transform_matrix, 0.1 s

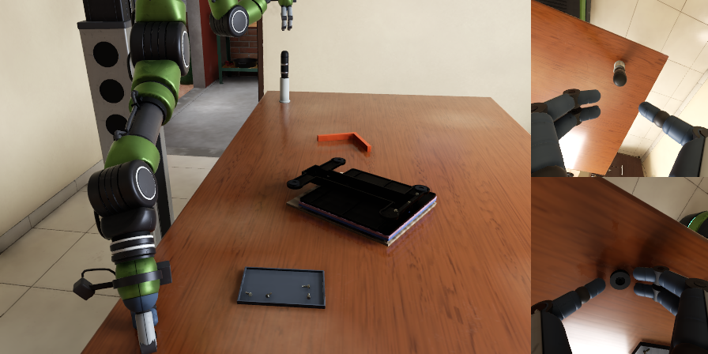R 104 -736 2, -2 4 -100, -35 94 5, 34, tips 0 -26 130, 12 25 131, -12 25 131. L 344 603 293, -1 0 -100, -9 100 0, 47, tips 0 33 129, 12 -31 130, -12 -31 130. Base. Camera 302 -1240 511, -2 90 -42, 100 2 -2
right matrix: -0.938 -0.346 -0.019 0.104 -0.347 0.937 0.041 -0.736 0.003 0.045 -0.999 0.002; gripper: 0.034; thumb: 0.000 -0.026 0.130; index: 0.012 0.025 0.131; middle: -0.012 0.025 0.131
left matrix: -0.996 -0.090 -0.005 0.344 -0.090 0.996 -0.001 0.603 0.005 0.000 -1.000 0.293; gripper: 0.047; thumb: 0.000 0.033 0.129; index: 0.012 -0.031 0.130; middle: -0.012 -0.031 0.130
base: 0.000 0.000 0.000

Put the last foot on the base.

right matrix: -0.938 -0.346 -0.019 0.104 -0.346 0.937 0.042 -0.735 0.003 0.046 -0.999 0.002; gripper: 0.026; thumb: 0.000 -0.021 0.130; index: 0.012 0.020 0.131; middle: -0.012 0.020 0.131
